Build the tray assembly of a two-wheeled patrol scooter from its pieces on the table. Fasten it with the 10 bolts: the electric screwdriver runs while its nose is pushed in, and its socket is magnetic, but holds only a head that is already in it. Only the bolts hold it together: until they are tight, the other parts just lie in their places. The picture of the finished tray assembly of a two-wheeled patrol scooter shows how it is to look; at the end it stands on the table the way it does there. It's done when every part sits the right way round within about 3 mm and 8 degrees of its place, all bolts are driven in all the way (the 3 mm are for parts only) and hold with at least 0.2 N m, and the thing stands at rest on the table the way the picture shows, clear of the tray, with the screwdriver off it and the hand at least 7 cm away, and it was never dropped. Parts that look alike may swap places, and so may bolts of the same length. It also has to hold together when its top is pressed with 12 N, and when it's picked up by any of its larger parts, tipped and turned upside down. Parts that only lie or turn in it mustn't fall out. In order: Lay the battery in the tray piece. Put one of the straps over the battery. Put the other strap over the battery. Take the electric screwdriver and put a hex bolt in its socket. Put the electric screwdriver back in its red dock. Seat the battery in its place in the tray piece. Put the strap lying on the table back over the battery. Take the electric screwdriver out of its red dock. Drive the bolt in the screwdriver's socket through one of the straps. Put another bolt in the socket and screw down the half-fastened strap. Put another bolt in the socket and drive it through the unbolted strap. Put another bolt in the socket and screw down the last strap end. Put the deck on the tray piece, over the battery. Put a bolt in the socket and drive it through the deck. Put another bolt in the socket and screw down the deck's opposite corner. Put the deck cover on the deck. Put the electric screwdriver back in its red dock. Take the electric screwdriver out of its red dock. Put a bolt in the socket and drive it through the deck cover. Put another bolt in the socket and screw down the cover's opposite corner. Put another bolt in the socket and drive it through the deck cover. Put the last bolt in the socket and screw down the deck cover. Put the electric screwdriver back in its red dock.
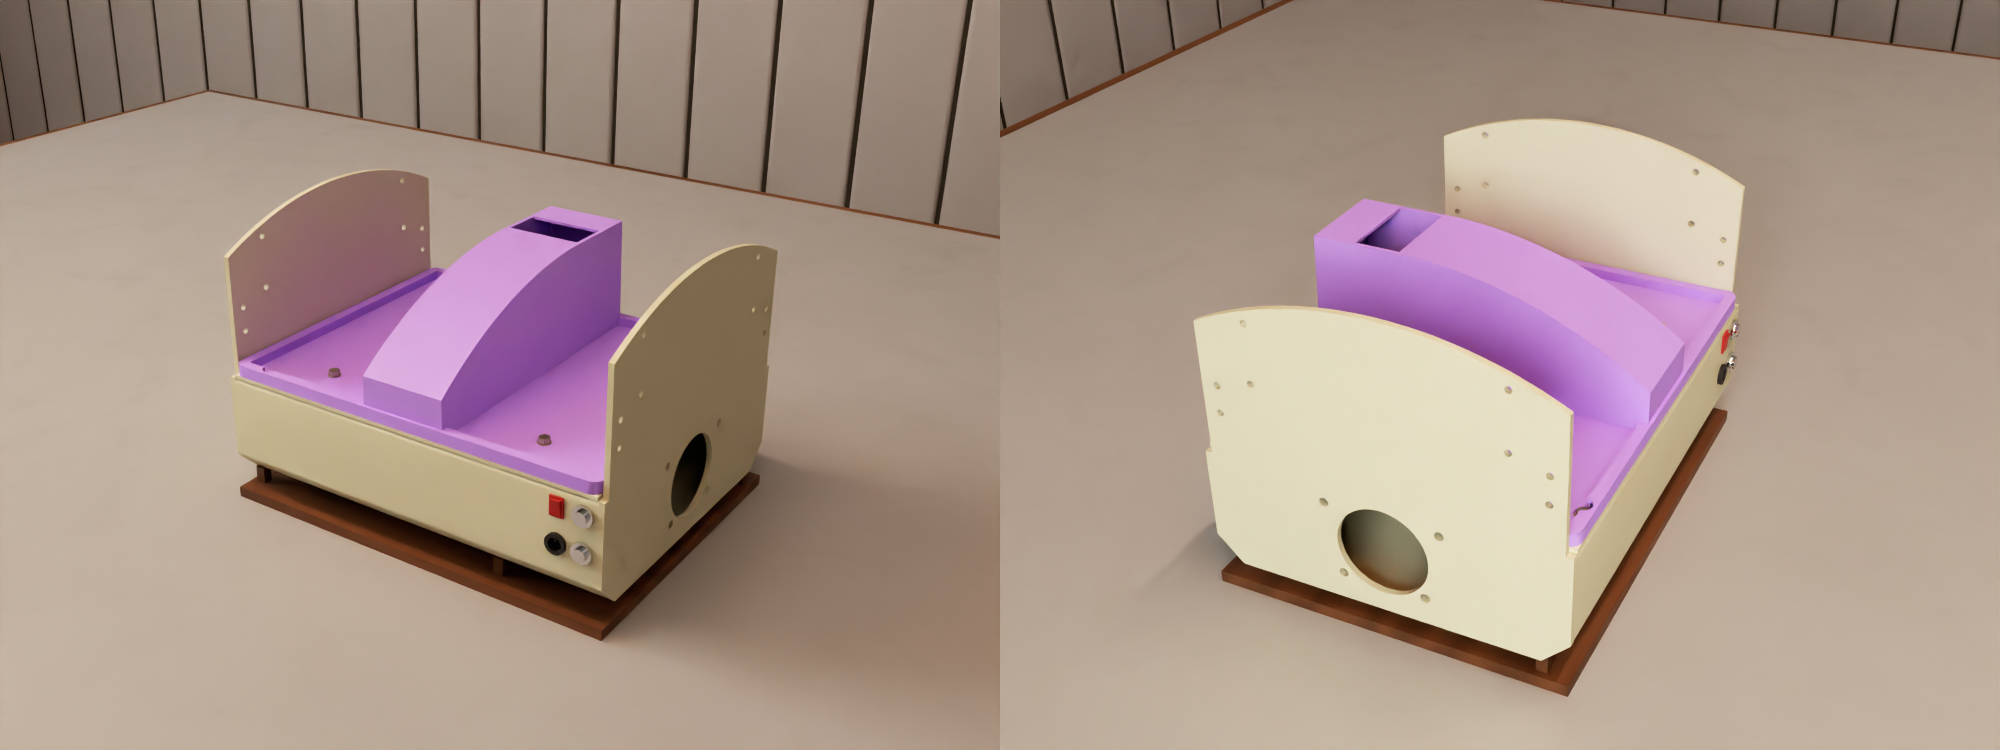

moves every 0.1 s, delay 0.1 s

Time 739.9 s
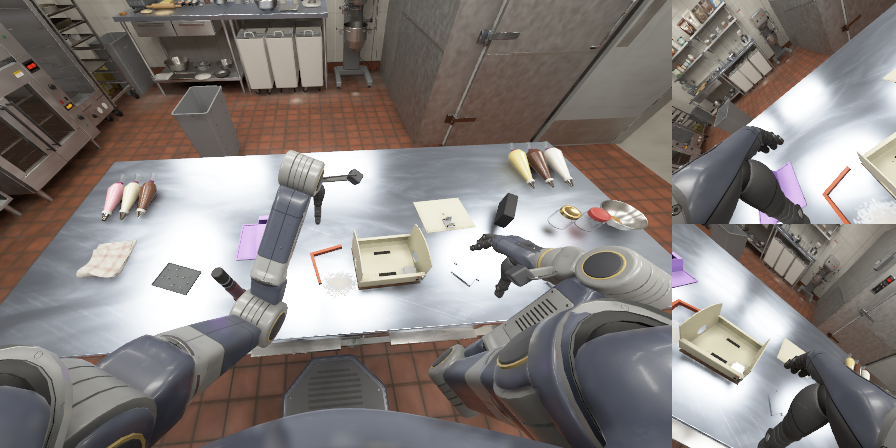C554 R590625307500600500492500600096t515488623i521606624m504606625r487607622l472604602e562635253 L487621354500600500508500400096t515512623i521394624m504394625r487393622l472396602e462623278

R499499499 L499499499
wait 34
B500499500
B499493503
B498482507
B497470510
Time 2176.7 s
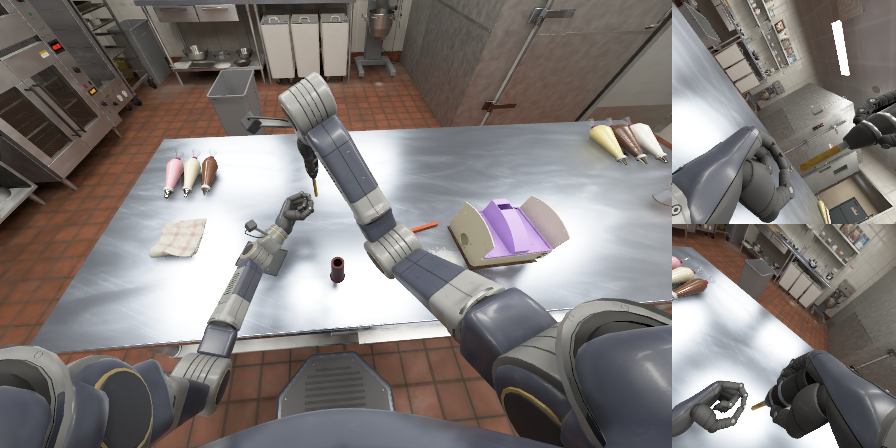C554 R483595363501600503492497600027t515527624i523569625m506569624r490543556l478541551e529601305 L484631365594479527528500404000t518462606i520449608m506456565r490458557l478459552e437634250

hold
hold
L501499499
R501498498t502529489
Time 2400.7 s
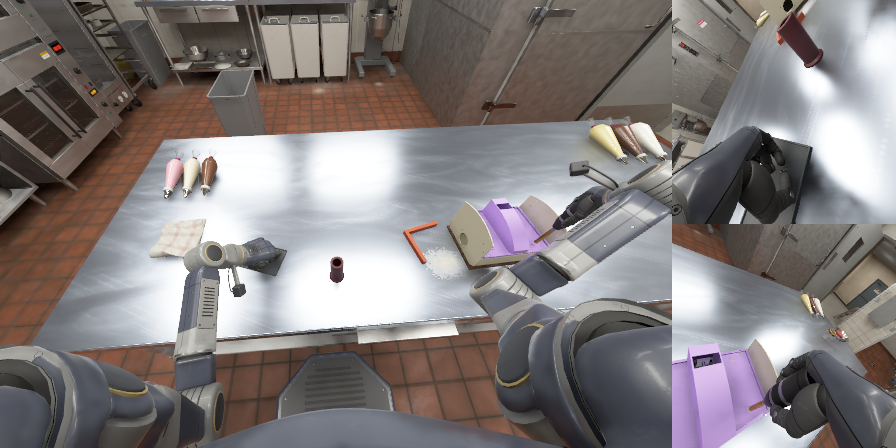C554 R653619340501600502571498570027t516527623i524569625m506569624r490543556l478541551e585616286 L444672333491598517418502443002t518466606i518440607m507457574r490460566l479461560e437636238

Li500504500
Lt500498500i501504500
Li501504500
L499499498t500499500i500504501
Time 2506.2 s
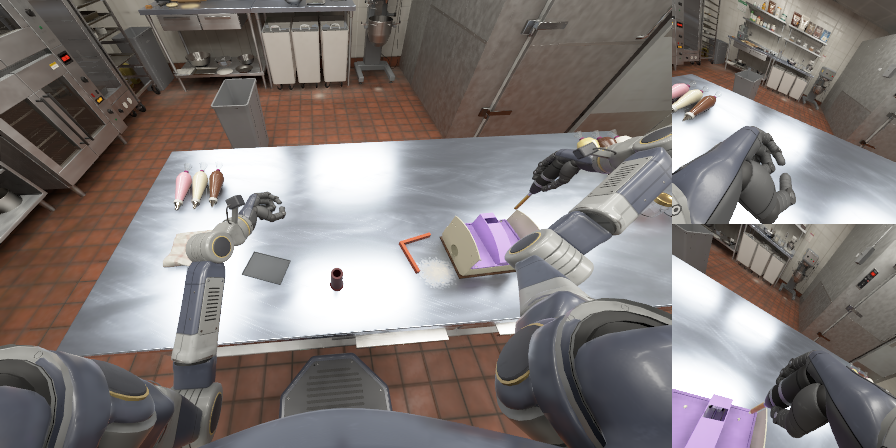C554 R649614369496600506509494599027t514526624i524568625m505568625r490543556l478542551e596594296 L463625355576549543549500413004t517467607i518440608m506456574r490459566l478461559e435634238

R498482498t503531488e497474495 L499484499e503463493
R498489498e497482495 L499491499e503471494
Re498489496 Le502481495
hold
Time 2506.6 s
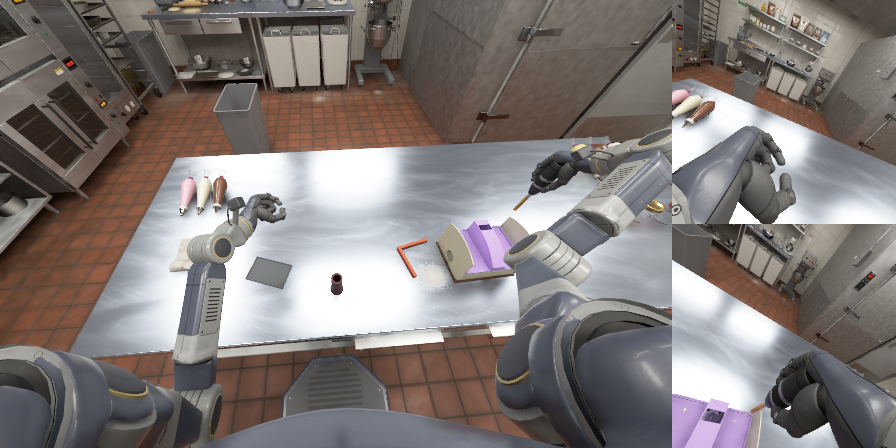C554 R649618369496600507510494599027t514526624i524568625m505568625r490543556l478542551e596597295 L463629355576549543549500413004t517467607i518440608m506457574r490459566l478461559e436634237

hold
hold
hold
hold
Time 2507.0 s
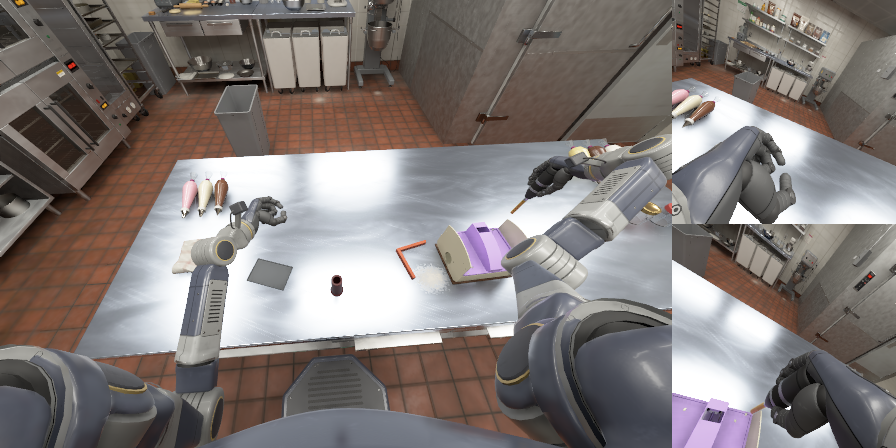C554 R649620369496600507510494599027t514526624i524568625m505568625r490543556l478542551e595598294 L463630355576549543549500413004t517467607i518440608m506456574r490459566l478461559e436635236

hold
hold
hold
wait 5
R493499497t504531488
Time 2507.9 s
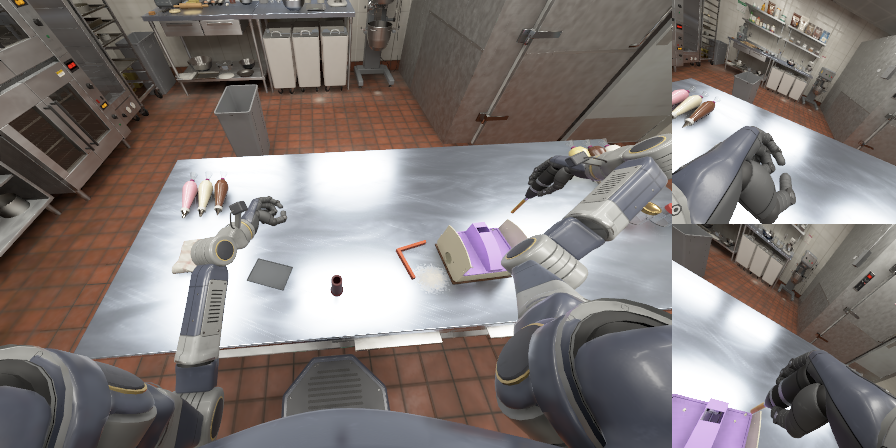C554 R649619369496600507510494599027t514526624i524568625m505568625r490543556l478542551e595598295 L463630355576549543549500413004t517467607i518440608m506457574r490459566l478461559e436635236

R483500494500499500500
R471502490
R461503485500499499500i497483494
R456503484500498499500
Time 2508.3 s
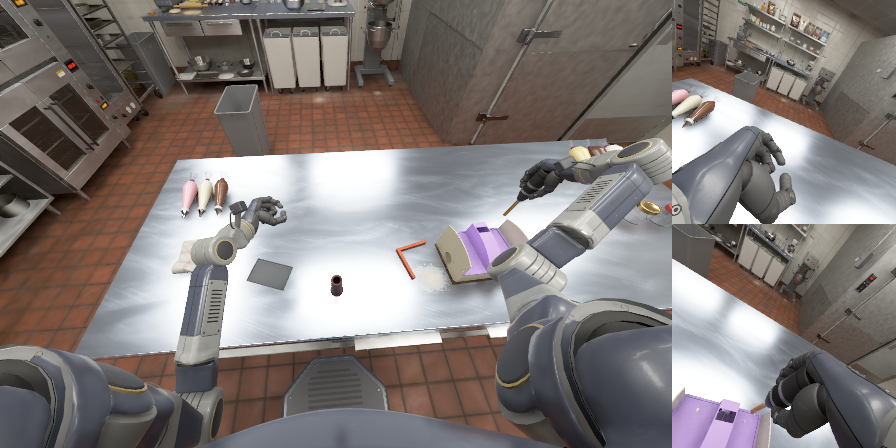C554 R637621365497600507508493599027t514526624i524568625m505568625r490543556l478542551e588608292 L463630355576550543549500413004t517467607i518440608m506457574r490459566l478461559e436635236

R455502485500498500500
R456503486500498501500
R456505487
R455507487499498500500
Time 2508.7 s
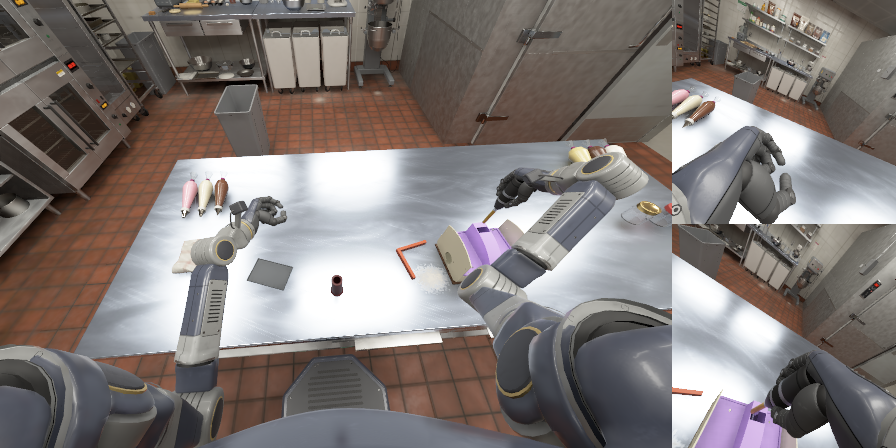C554 R618623359497600507506493600027t514526624i524568625m505568625r490543556l478542551e577619286 L463630355576549543549500413004t517467607i518440608m506456574r490459566l478461559e436635237

R456508486
R457507485500498501500
R457506485
R457505485500498500500
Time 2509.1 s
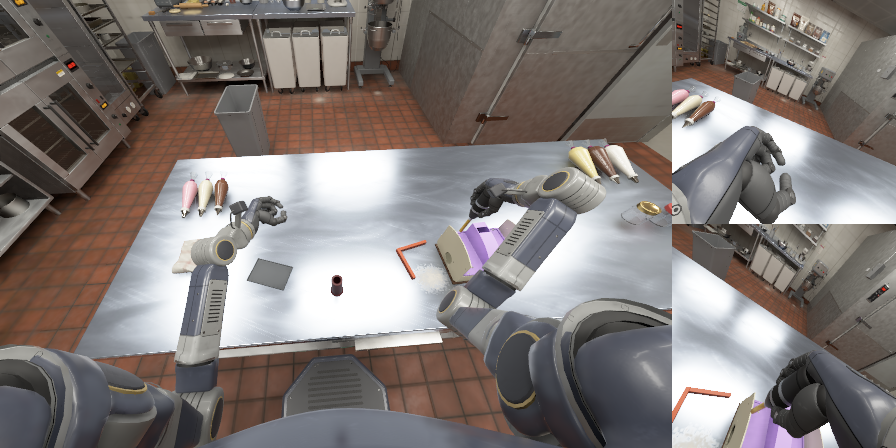C554 R599627353497600507503493600027t514526624i524568625m505568625r490543556l478542551e567628277 L463630355576549543549500413004t517467607i518440608m506456574r490459566l478461559e436635237

R456505485
R455505484500498500500
R456506483
R455505484t504531489
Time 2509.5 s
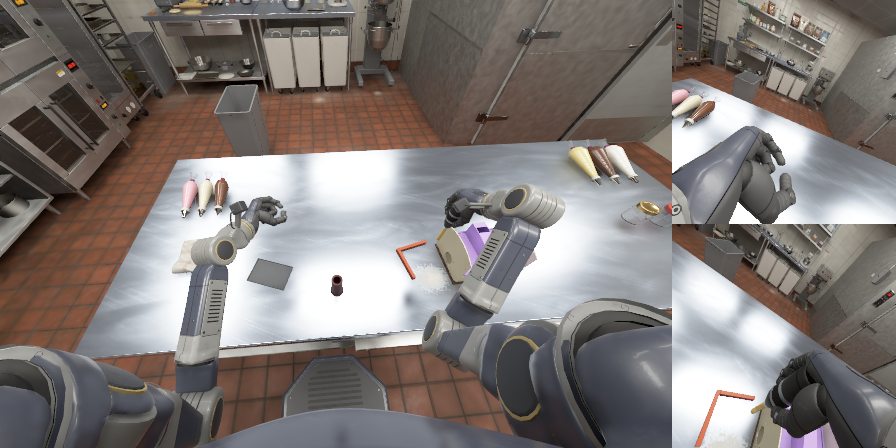C554 R579630346497600507501493600027t514526624i524568625m505568625r490543556l478542551e558633266 L463630355576549543549500413004t517467607i518440608m506457574r490459566l478461559e436635237

R454504485500498500500
R455505485
R457507484500498501500
R458508484
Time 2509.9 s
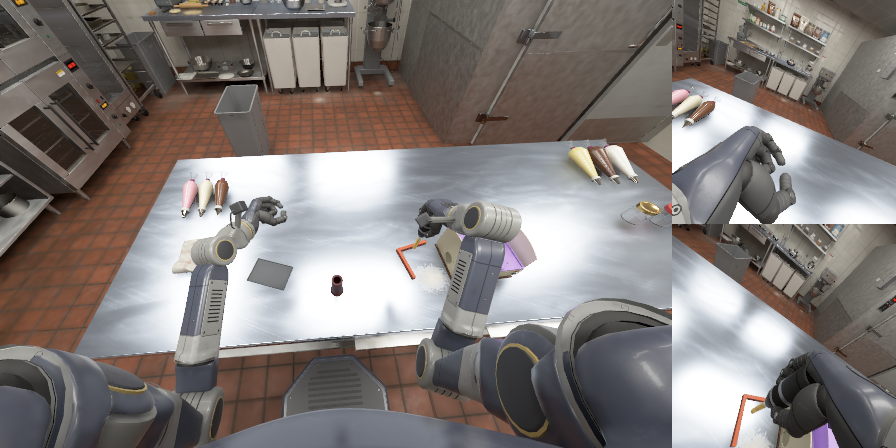C554 R559633340497600507498493600027t514526624i524568625m505568625r490543556l478542551e554636254 L463630355576549543549500413004t517467607i518440608m506457574r490459566l478461559e437635237

R457507484500499500500
R456506485500498500500
R456505485
R457505485500498500500
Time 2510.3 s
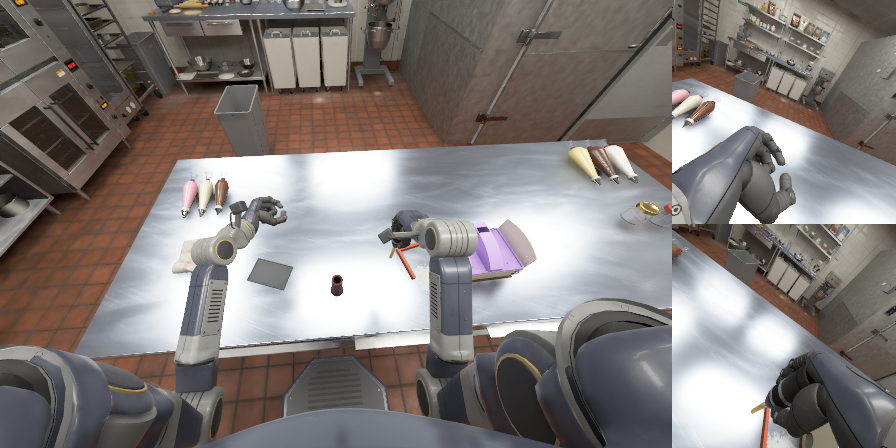C554 R540637333497600507496493600027t514526624i524568625m505568625r490543556l478542551e553636244 L463630355576549543549500413004t517467607i518440608m506456574r490459566l478461559e437635237

R457505485500498500500
R457505486500498500500
R457505487
R457505487500498501500
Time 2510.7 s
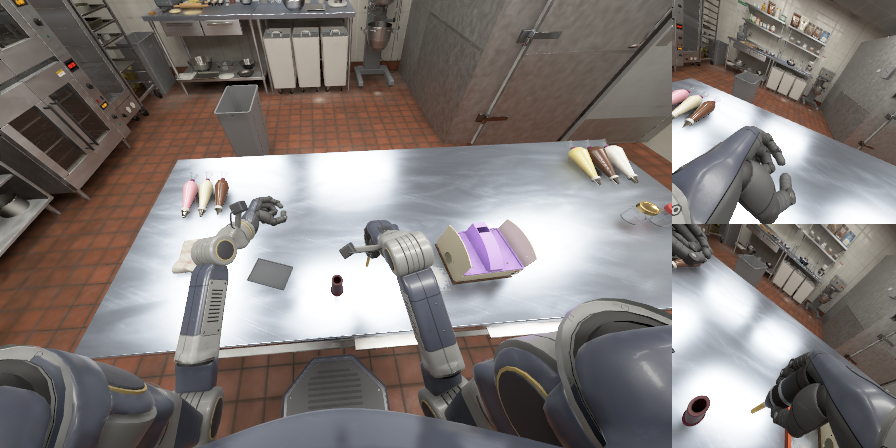C554 R520640327497600507494493600027t514526624i524568625m505568625r490543556l478542551e555636242 L463630355576549543549500413004t517467607i518440608m506456574r490459566l478461559e437635237

R456504486
R461503487500499500500
R470503490500499500500
R481501494500499500500
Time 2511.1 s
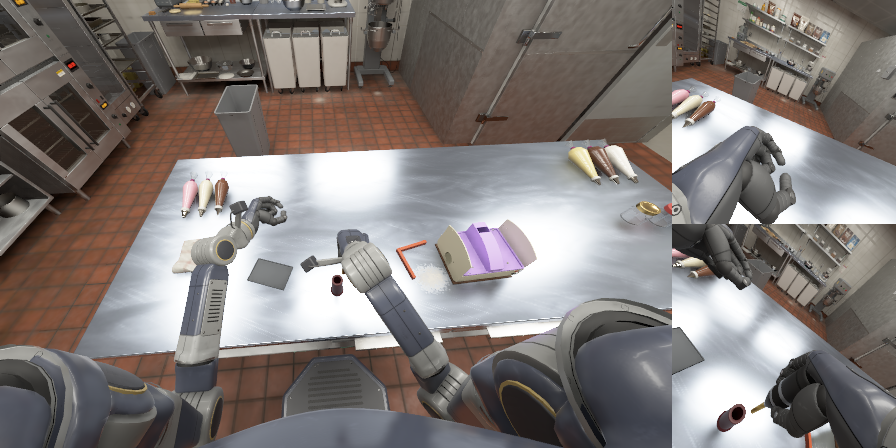C554 R503642322497600507492493599027t514526624i524568625m505568625r490543556l478542551e555636247 L463630355576549543549500413004t517467607i518440608m506456574r490459566l478461559e437635237

R493499497
R499499498
hold
hold
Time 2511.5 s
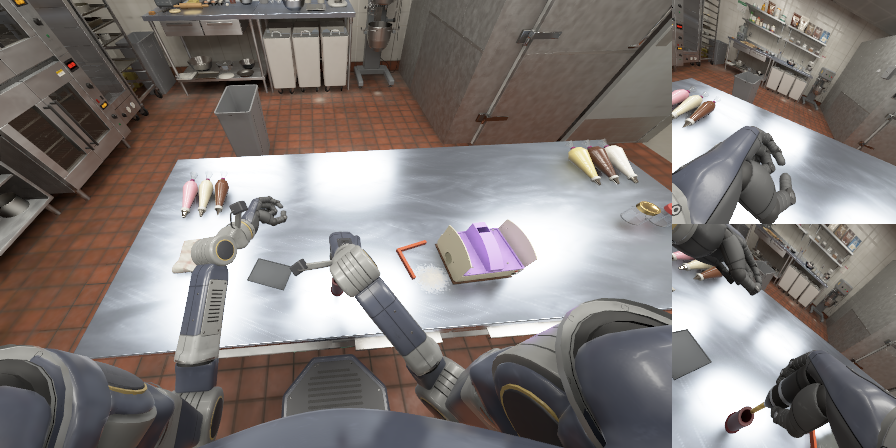C554 R501642321497600507491493599027t514526624i524568625m505568625r490543556l478542551e554636248 L463630355576549543549500413004t517467607i518440608m506457574r490459566l478461559e437635237

hold
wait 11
R501501499
R501506499
R502512499499500500500t503531488
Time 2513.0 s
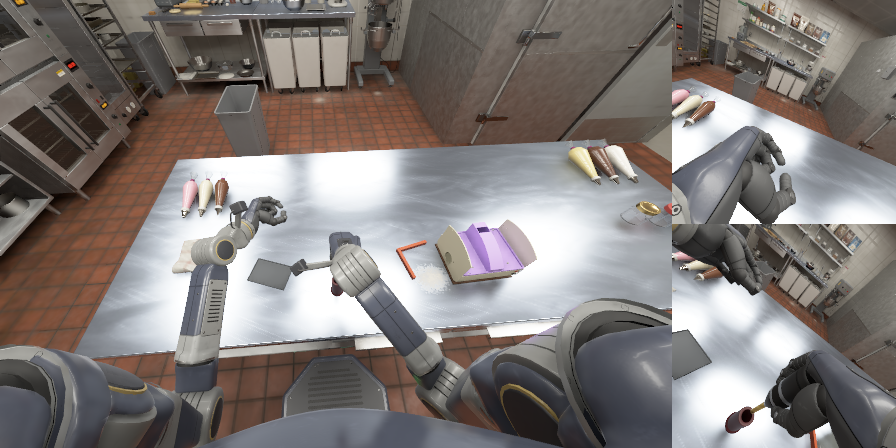C554 R501643321497600507491493599027t514526624i524568625m505568625r490543556l478542551e555636247 L463630355576549543549500413004t517467607i518440608m506457574r490459566l478461559e437635237

R502518498499500501500
R501524498
R500527499
R500528499
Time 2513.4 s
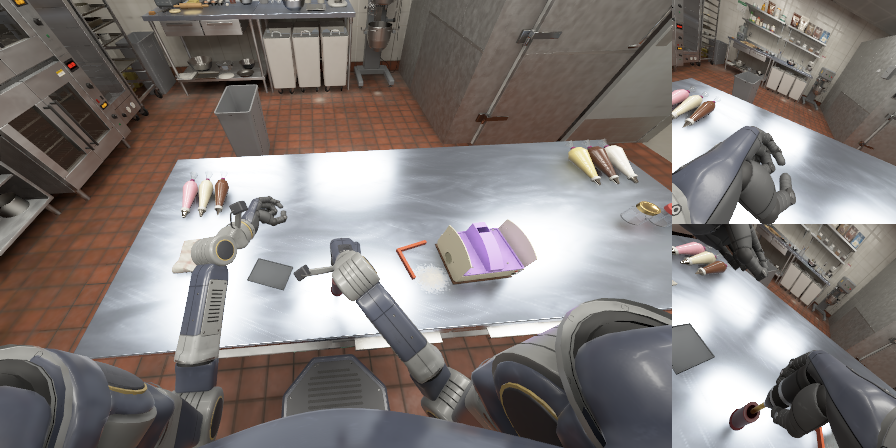C554 R502653321496600506491494599027t514526624i524568625m505568625r490543556l478542551e557636240 L463630355576549543549500413004t517467607i518440608m506456574r490459566l478461559e437635237

R501527498
R502524498
R501521498
R501517499
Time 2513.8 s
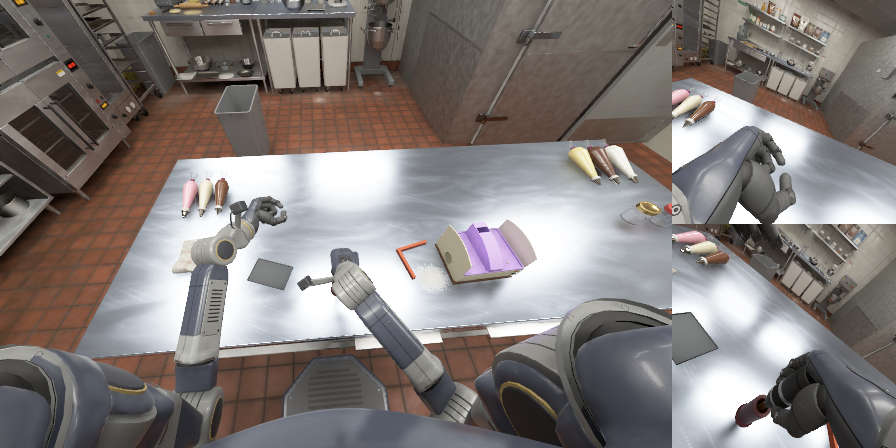C554 R502665321496600506491494599027t514526624i524568625m505568625r490543556l478542551e559635235 L463630355576549543549500413004t517467607i518440608m506456574r490459566l478461559e437635237

R501513499500500500500t504531489
R501509499
R500506499
R500504499
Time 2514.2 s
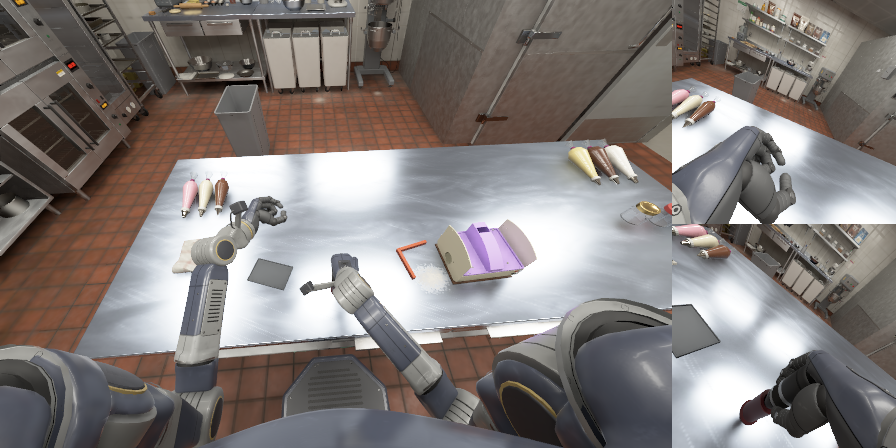C554 R502671321496600506491494599027t514526624i524568625m505568625r490543556l478542551e559635234 L463630355576549543549500413004t517467607i518440608m506456574r490459566l478461559e437635237

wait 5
Rt503528490i498485495m500487495
Rt501513497i499493498m500494498
Rt500499500i500501500m500501500
Rt500498500i500502500m500501500
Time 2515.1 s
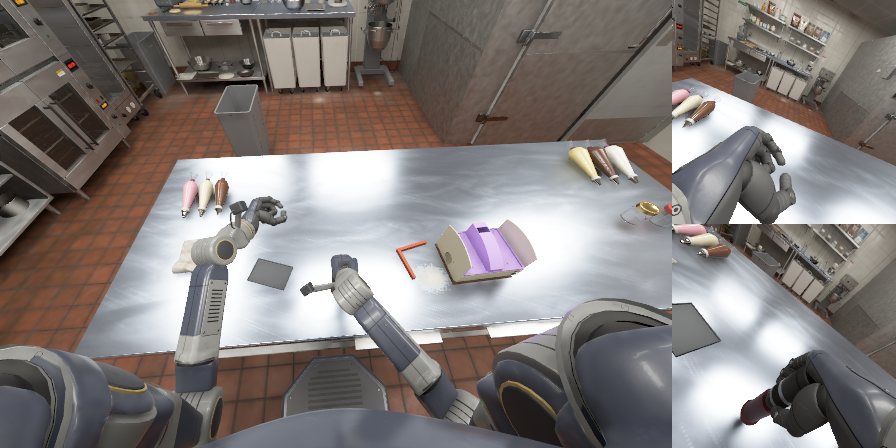C554 R502672321496600506491494599028t514526624i524569625m505569625r490543556l478542551e559635234 L463630355576549543549500413004t517467607i518440608m506456574r490459566l478461559e437635237

R501500499t500497500i500502500m500502500
Rt500497500i500503500m500503500
Rt500490500i499509500m501510500r500499502l500499501
Rt501484500i499516500m501515500r500498506l501498505
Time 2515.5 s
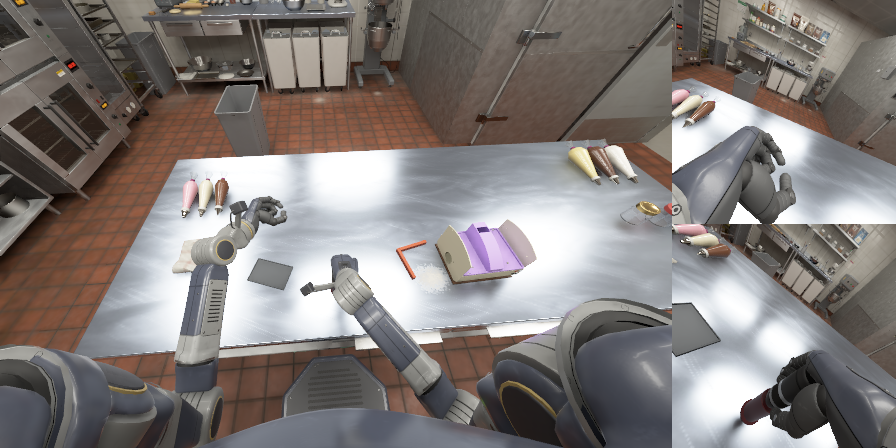C554 R502672321496600506491494599035t514523624i524573625m505573625r490543556l478542551e559635234 L463630355576549543549500413004t517467607i518440608m506456574r490459566l478461559e437635237

R500500499t501487500i500511500m501510500r500499504l500498504
Ri500505500r500497504l500500504
Rr500498504l500499504
Rm500501500l501499504
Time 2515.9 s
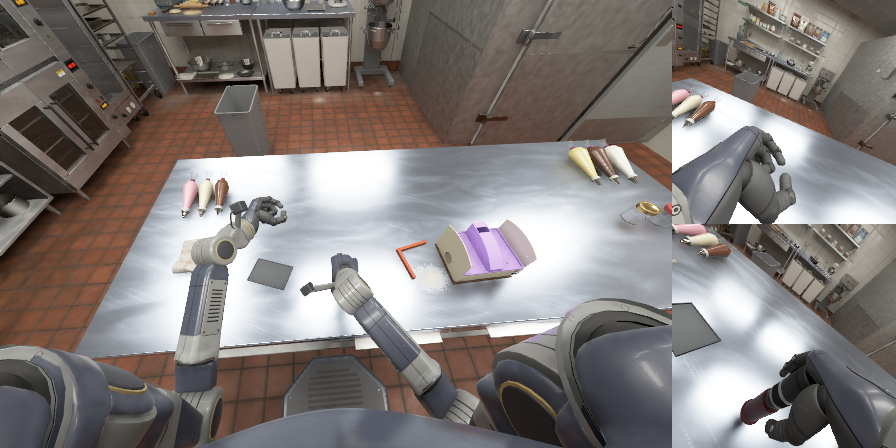C554 R502672321496600506491494599062t515508624i524586625m506585625r490540562l478540556e559635234 L463630355576549543549500413004t517467607i518440608m506456574r490459566l478461559e437635237

hold
Rr500500502
Rr500501502l500500501
hold
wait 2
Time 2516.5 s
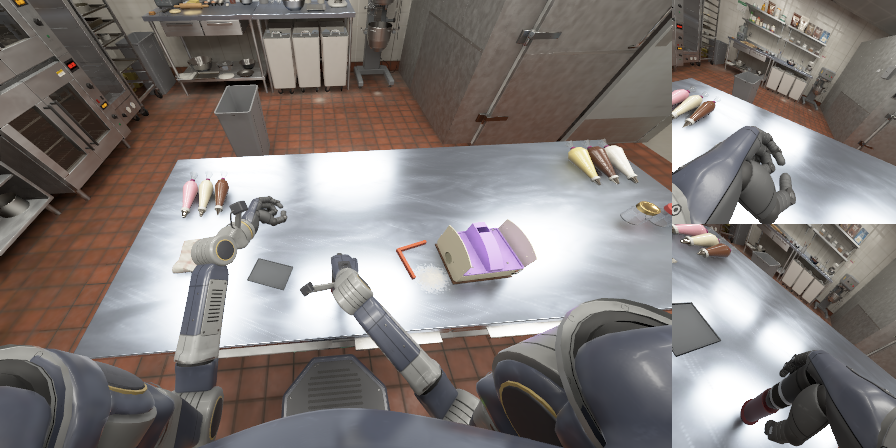C554 R502672321496600506491494599063t515508624i524586625m506585625r490540566l479539560e559635234 L463630355576549543549500413004t517467607i518440608m506456574r490459566l478461559e437635237

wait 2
R500496499
R500492499
R500485499
R501479499
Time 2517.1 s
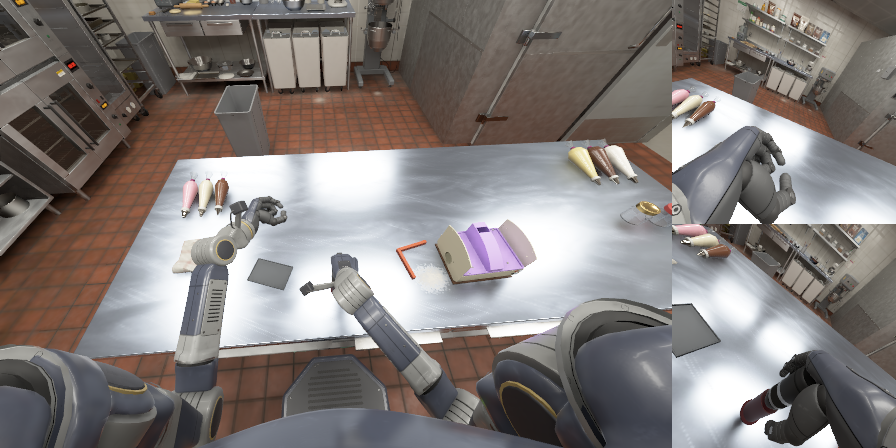C554 R502669321496600506491494599063t515508624i524586625m506586625r490540566l479539560e559635235 L463630355576549543549500413004t517467607i518440608m506457574r490459566l478461559e437635237

R501474500
R500470501
R500466501
R500463501
